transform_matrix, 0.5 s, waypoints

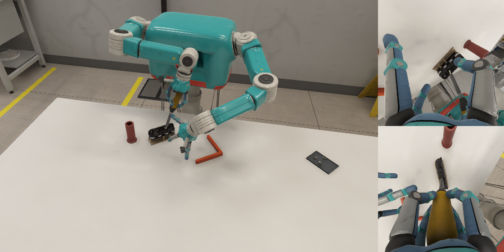R 380 27 964, 12 -25 -96, -96 22 -18, 28, tips 0 -19 123, 21 0 122, 0 22 122, -21 0 122. L 495 80 873, -31 -57 -77, 76 -63 17, 68, tips 0 41 121, 92 0 112, 0 -41 121, -96 0 109. Base. Camera 1302 339 1649, -74 -20 -64, -27 96 2
right matrix: -0.255 -0.959 0.124 0.380 -0.943 0.218 -0.253 0.027 0.215 -0.182 -0.960 0.964; gripper: 0.028; thumb: 0.000 -0.019 0.123; index: 0.021 0.000 0.122; middle: 0.000 0.022 0.122; ring: -0.021 0.000 0.122
left matrix: 0.579 0.755 -0.306 0.495 0.527 -0.634 -0.566 0.080 -0.622 0.167 -0.765 0.873; gripper: 0.068; thumb: 0.000 0.041 0.121; index: 0.092 0.000 0.112; middle: 0.000 -0.041 0.121; ring: -0.096 0.000 0.109
base: 0.000 0.000 0.000

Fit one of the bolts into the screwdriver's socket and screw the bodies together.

right matrix: -0.257 -0.959 0.123 0.380 -0.943 0.220 -0.252 0.026 0.214 -0.180 -0.960 0.962; gripper: 0.013; thumb: 0.001 0.006 0.108; index: -0.014 -0.002 0.097; middle: 0.003 -0.012 0.100; ring: 0.013 -0.002 0.098
left matrix: 0.061 0.949 -0.309 0.489 0.857 -0.209 -0.471 0.066 -0.512 -0.236 -0.826 0.860; thumb: 0.000 0.040 0.121; index: 0.096 0.000 0.108
